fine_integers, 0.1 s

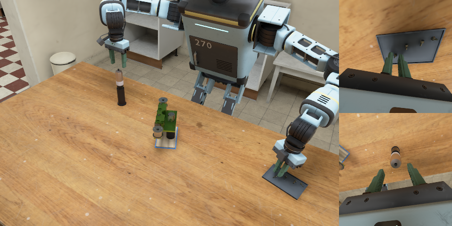R 443 -338 240, 1 -1 -100, 1 -100 1, 59. L 488 497 33, 14 -10 -99, 54 84 -1, 14. Base. Camera 1325 487 861, -68 -41 -61, -53 85 3
44298,-33807,24033,31328,88,106,5914,48842,49656,3262,8402,28556,-827,1413,0,0,0

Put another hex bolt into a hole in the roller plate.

44303,-33802,24031,31327,89,104,5914,48816,49881,2436,8998,28387,-876,1413,2,1,0
